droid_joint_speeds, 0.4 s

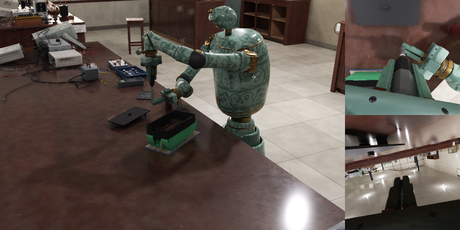R joints 55 4 -75 95 -8 -81 -84, 581 98 112, 95 25 -20, -26 97 0, 4. L joints 111 17 -80 70 141 -131 39, 590 99 257, 0 0 -100, -89 -46 0, 29. Torso joints 229. Base. Camera 990 2049 843, -24 -90 -37, -97 26 -1

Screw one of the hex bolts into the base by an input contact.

[0.00, 0.00, 0.00, 0.00, 0.00, 0.00, 0.00, 1.00, 0.18, 0.01, -0.32, 0.00, 0.05, 0.30, 0.98, 0.83, 0.000, 0.000, 0.000, 0.000]
